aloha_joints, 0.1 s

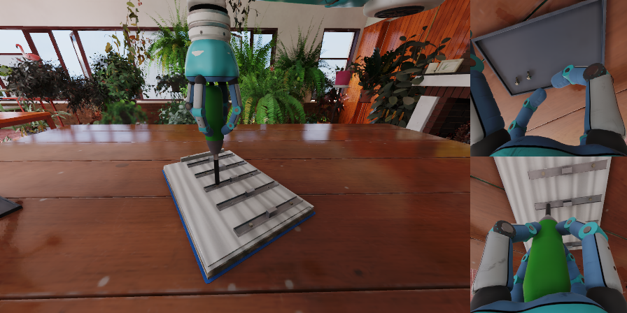R joints 91 46 -73 105 -85 89 33, 435 -117 147, 1 0 -100, -71 -71 -1, 26, tips 0 -20 122, 20 0 122, 0 19 122, -21 0 122. L joints 75 60 -77 79 -89 77 -70, 543 345 33, 0 0 -100, -25 -97 0, 14, tips 0 14 111, 96 0 109, 0 -13 111, -94 0 110. Torso joints 357. Base. Head -24 25. Camera 163 -37 219, 83 -36 -42, -40 -92 0
[1.302, 1.049, -1.350, 1.384, -1.561, 1.347, -1.224, 0.11, 0.000, 0.014, 0.111, 0.096, 0.000, 0.109, 0.000, -0.013, 0.111, -0.094, 0.000, 0.110, 1.590, 0.802, -1.278, 1.839, -1.481, 1.546, 0.578, 0.20, 0.000, -0.020, 0.122, 0.020, 0.000, 0.122, 0.000, 0.019, 0.122, -0.021, 0.000, 0.122, 0.357, 0.000, 0.000, 0.000, -0.415, 0.437]

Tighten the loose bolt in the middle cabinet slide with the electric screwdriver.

[1.302, 1.048, -1.350, 1.383, -1.561, 1.347, -1.224, 0.11, 0.000, 0.014, 0.111, 0.096, 0.000, 0.109, 0.000, -0.013, 0.111, -0.097, 0.000, 0.107, 1.587, 0.800, -1.282, 1.841, -1.488, 1.542, 0.580, 0.09, 0.001, 0.010, 0.101, -0.020, -0.001, 0.087, 0.004, -0.020, 0.090, 0.018, -0.001, 0.089, 0.357, 0.000, 0.000, 0.000, -0.417, 0.437]
